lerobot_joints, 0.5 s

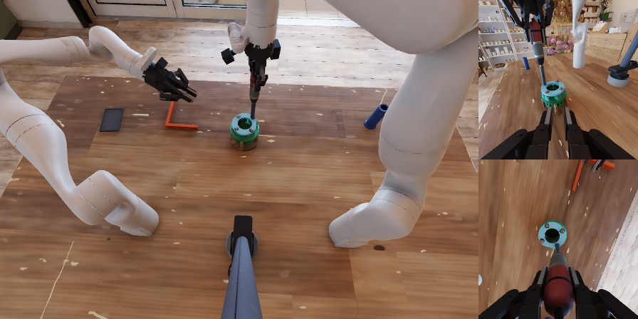R joints 51 25 18 79 -8 76 -108, 431 -16 286, 1 1 -100, 97 26 1, 32. L joints -50 74 -68 91 -3 70 111, 452 206 191, -32 -89 -34, -93 36 -6, 17. Camera -97 3 806, 45 2 -89, 5 -100 0
{"right_j1.pos": 51.3, "right_j2.pos": 25.0, "right_j3.pos": 18.0, "right_j4.pos": 79.2, "right_j5.pos": -8.2, "right_j6.pos": 76.2, "right_j7.pos": -108.0, "right_grip.pos": 37, "left_j1.pos": -50.4, "left_j2.pos": 74.0, "left_j3.pos": -67.6, "left_j4.pos": 91.2, "left_j5.pos": -2.9, "left_j6.pos": 70.1, "left_j7.pos": 110.5, "left_grip.pos": 20}

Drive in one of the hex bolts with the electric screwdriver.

{"right_j1.pos": 51.6, "right_j2.pos": 24.9, "right_j3.pos": 18.2, "right_j4.pos": 77.0, "right_j5.pos": -7.7, "right_j6.pos": 79.2, "right_j7.pos": -108.5, "right_grip.pos": 0, "left_j1.pos": -50.4, "left_j2.pos": 74.0, "left_j3.pos": -67.6, "left_j4.pos": 91.2, "left_j5.pos": -2.9, "left_j6.pos": 70.1, "left_j7.pos": 110.5, "left_grip.pos": 20}
